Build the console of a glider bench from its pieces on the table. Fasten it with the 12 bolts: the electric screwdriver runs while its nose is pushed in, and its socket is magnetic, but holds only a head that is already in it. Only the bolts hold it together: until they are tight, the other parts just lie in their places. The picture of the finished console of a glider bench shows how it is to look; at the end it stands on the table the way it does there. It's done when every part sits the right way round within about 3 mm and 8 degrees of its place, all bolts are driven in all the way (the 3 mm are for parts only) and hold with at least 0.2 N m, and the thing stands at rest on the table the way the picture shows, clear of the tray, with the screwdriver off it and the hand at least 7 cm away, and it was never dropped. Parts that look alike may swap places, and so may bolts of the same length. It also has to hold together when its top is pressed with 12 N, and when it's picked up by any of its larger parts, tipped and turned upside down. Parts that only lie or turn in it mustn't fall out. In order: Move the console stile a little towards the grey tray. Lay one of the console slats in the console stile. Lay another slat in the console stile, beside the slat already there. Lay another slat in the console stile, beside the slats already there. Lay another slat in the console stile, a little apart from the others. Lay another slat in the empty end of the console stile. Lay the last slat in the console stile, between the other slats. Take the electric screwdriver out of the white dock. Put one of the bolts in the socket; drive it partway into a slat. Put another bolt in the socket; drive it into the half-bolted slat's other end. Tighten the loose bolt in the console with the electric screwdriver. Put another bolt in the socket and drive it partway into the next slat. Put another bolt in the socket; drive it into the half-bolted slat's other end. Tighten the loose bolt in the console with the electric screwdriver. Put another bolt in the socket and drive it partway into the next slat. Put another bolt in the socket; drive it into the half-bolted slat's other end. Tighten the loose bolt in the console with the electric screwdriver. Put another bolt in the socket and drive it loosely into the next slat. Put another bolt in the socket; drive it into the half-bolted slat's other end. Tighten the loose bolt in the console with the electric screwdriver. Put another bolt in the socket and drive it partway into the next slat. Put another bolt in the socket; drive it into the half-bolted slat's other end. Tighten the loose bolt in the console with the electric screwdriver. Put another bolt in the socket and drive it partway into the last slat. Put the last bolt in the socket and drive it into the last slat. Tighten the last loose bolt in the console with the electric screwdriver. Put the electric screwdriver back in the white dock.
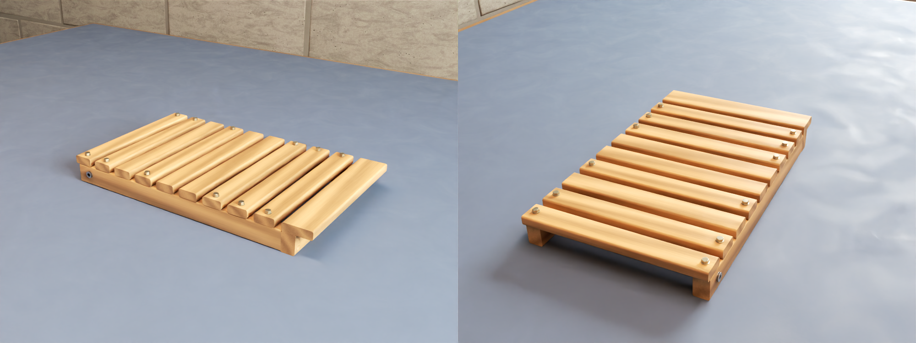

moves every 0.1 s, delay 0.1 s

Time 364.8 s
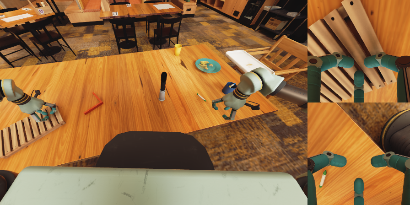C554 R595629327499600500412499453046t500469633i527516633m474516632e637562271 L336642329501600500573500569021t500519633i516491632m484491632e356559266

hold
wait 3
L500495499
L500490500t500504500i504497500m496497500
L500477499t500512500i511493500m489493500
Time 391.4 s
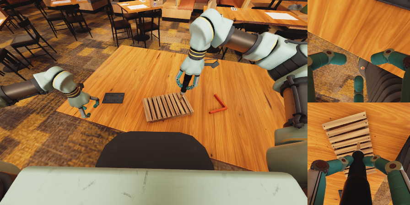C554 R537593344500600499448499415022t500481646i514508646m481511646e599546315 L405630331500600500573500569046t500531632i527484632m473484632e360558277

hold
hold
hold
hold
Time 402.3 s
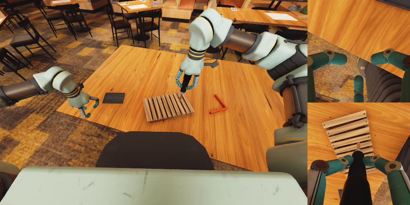C554 R537592344501600499448500415022t500480646i514508646m481511646e599546315 L407631333501600500569500572032t500524632i521488633m479488633e362559280

L534512544500472500500t500490500i491505500
L539513550501468501500i496503500m505503500
L541514552501466501500t500499500i496502500m504502500
L542514552501466501500t500501500i499500500m501500500
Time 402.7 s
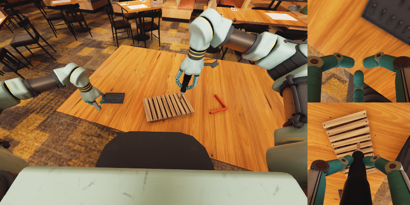C555 R537593344501600499448499415022t500480646i514508646m481511646e599546314 L418636349500600500540500591015t500515633i514492633m486492633e373565296

L541515550501467500500t500500499i496502498m503502498
L536512543501471500500t500497498i495503497m505503497
L528509532501478500500
L517505519501486500500
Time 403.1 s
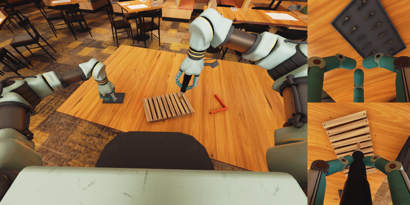C555 R537593344501600499448500415022t500480646i514508646m481511646e599546314 L429641363500600500510500600009t500514631i510494631m489494631e388570309

L508501509501493500500t500500502i503498502m498499502
hold
Lm497498502
hold
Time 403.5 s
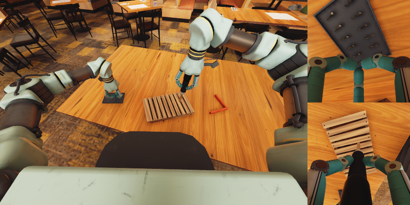C555 R537592344500600499448500415022t500480646i514508646m481511646e599546314 L432642366500600500501500600011t500514633i512493632m488493632e390571311

hold
hold
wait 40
L500500499
L500507498500499500500
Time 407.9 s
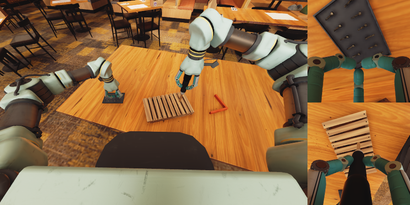C555 R537592344500600499448499415022t500480646i514508646m481511646e599546314 L432642366500600500501500600012t500514633i512493632m488493632e390571310

L499517497500497500500
L499523496
L500523496
L500517497500499500500
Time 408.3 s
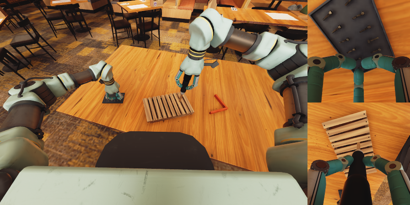C555 R537592344500600499448499415022t500480646i514508646m481511646e599546314 L432648366500600500498500600012t500514633i512493632m488493632e391575310

L500512498
L499508500
L500507500
hold
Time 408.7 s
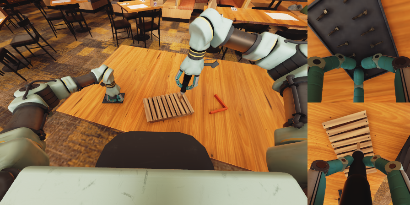C555 R537592344500600499448499415022t500480646i514508646m481511646e599546314 L432652366500600500498500600011t500513632i512493632m488493632e392577310

L500502499
hold
Lt500495501i496502501m504502501
hold
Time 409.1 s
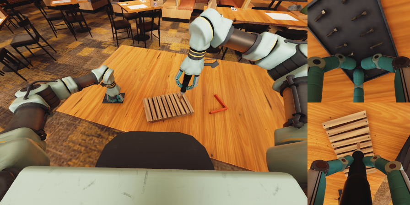C554 R537592344500600499448500415022t500480646i514508646m481511646e599546315 L432652366500600500498500600007t500511632i510494632m490494632e392577310

Li496503501m504502501
Lt500495500i496503500m504503500
Lt500499499i499501499m501501499
Lt500498498i497502497m503502497
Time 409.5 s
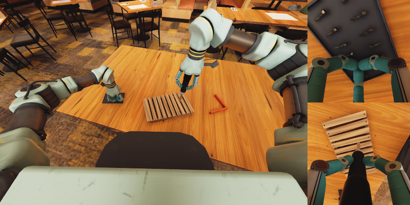C554 R537592344500600499448499415022t500480646i514508646m481511646e599546315 L432652366500600501498500600001t500508633i508495633m492495633e392577310

Lt500496496i494504494m506504494
hold
L500498498t500498499i497502498m504502498
L500490498
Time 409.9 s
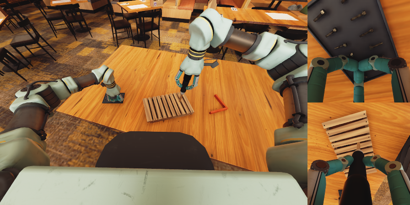C555 R537593344500600499448499415022t500480646i514508646m481511646e599546314 L432653366500600500498500600000t500507631i507496631m492496631e392577310

L500482498t500497499i496502498
L500475499t500496498i495503497m505502497
L500477499t500496497m506503496
L500484499
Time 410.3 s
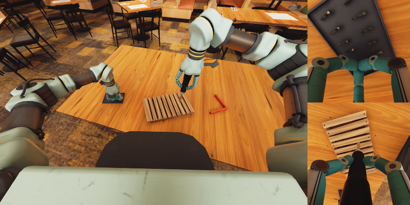C555 R537592344500600499448499415022t500480646i514508646m481511646e599546314 L432646366500600500498500600000t500507632i507496631m493496632e391574310

L500492499
hold
hold
hold
hold
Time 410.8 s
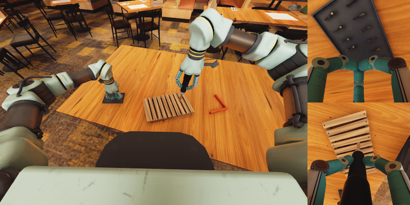C555 R537592344500600499448499415022t500480646i514508646m481511646e599546314 L432645366500600500498500600000t500507632i507496631m493496632e390573310

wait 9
Lm506502496
L503498492500503500500
L508499482500508500500
L516500470500513500500
L522501461500518500500i494502497
L526502455500521500500
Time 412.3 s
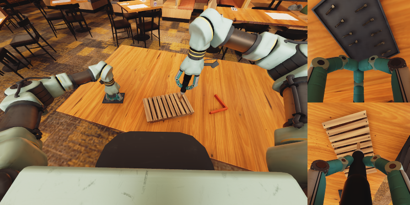C555 R537592344500600499448499415022t500480646i514508646m481511646e599546314 L436645358500600500510500599000t500507632i507496631m493496632e388573308

L527503453500522500500
L524507457500519500500
L519511467500515500500i495503497
L512515478499509500500
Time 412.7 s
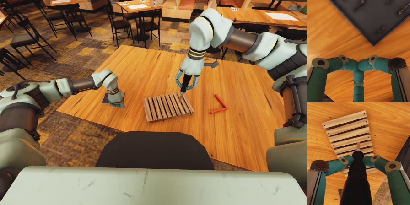C554 R537592344500600499448499415022t500480646i514508646m481511646e599546314 L444648345500600501532499595000t500507632i507495631m493496632e386574307

L507516489
L504512495t500498498i498501498m503501498
L502507498500501500500t500501500i500500501m499500500
Lt500502500i501499500m498499500
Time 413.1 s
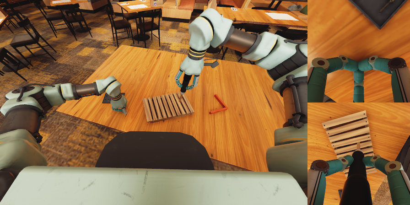C555 R537593344500600499448499415022t500480646i514508646m481511646e599546314 L446652342500600500536500593000t500507632i507495631m493496632e387577307

Lt500503500i503498500m497498500
Lt500504500i504498500m497498500
Lt500505500i504498500m497498500
Lt500504501i503499501
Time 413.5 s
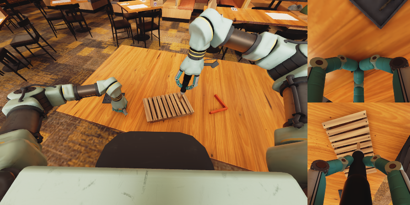C555 R537592344500600499448499415022t500480646i514508646m481511646e599546314 L446653342500600500537500593009t500512632i510493631m489494632e388577307

Li502499501m498499501
hold
Lt500501500
L499494498500502500500i501500500
L499486497500504500500
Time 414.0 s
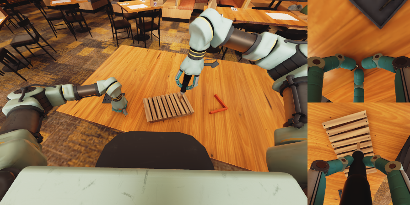C555 R537592344500600499448499415022t500480646i514508646m481511646e599546314 L446652342500600500537500593013t500515632i512492632m487493633e387577307

L499482496500516500500
L499484494500533500500
Rt500520489m526484482 L498487493500547500500
L497489493500555500500
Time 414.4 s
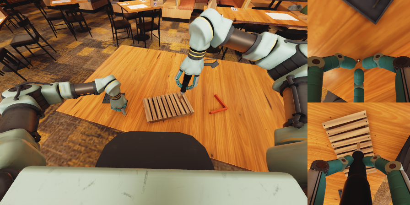C555 R537592344500600499448499415022t500480646i514508646m481511646e599546314 L446648341500600500557500582014t500515632i513493632m487493633e386572307

L497489493500557500500
L497490493500557500500
L498491493500546500500
L498494496500528500500
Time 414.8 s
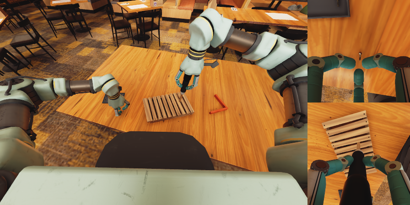C555 R537592344500600499448499415022t500480646i514508646m481511646e599546314 L445645339500600500595500531014t500515632i513493632m487493633e385566307

L499497497
hold
hold
hold
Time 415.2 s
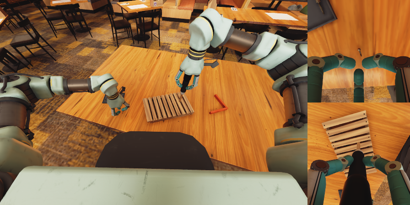C555 R537592344500600499448499415022t500480646i514508646m481511646e599546314 L444644339500600500599500515014t500515632i513493632m487493633e384565307

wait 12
L501499499500499500500
L502505498500490500500
L503512497500478500500
L503518496500475499500
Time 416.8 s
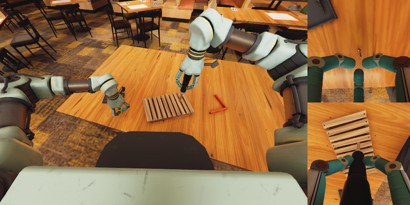C555 R537592344500600499448499415022t500480646i514508646m481511646e599546314 L445647338500600500596500529014t500515632i513493632m487493633e385567307

L503518496500480499500
L502515498500488500500
L501510499
L501508499
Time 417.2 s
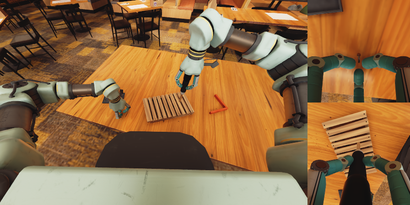C555 R537592344500600499448499415022t500480646i514508646m481511646e599546314 L445652338500600500591500542014t500515632i513493632m487493633e386572307

L501506499
L500504499
L500502499t500498500i498501500m502501500
Lt500495500i496502500m504502500
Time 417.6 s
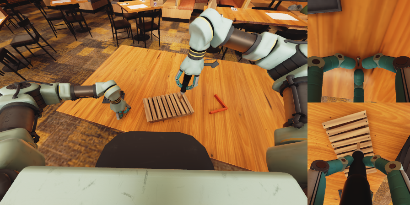C554 R537592344500600499448500415022t500480646i514508646m481511646e599546315 L445653338500600500591500542012t500514632i512493632m488493632e386573307

hold
Lt500496500i496502500m504502500
Lt500496501i496502501m504502501
Lt500496501i497502501m504502501
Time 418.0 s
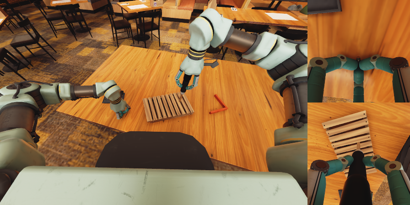C554 R537593344500600499448499415022t500480646i514508646m481511646e599546315 L445653338500600500591500542002t500508632i508495632m492495632e386573307

Lt500496501i496503501m504502501
Lt500500499i499501499m501501499
Lt500498498i497502497m503502497
Lt500497497i496503496m504503496
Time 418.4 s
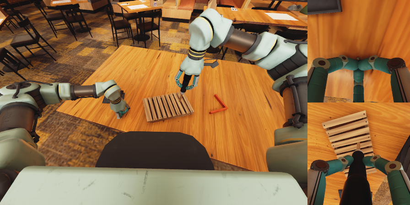C554 R537593344500600499448499415022t500480646i514508646m481511646e599546315 L445653338500600500591500542000t500508632i507496632m493496632e386573307

hold
hold
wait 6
L500495498
L500485498
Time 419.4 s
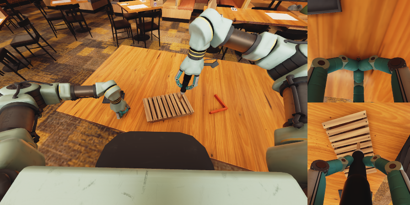C554 R537592344500600499448499415022t500480646i514508646m481511646e599546315 L445653338500600500591500542000t500507632i507495632m493496632e386573307

L499476498
L499471499
L499477498
L500486498
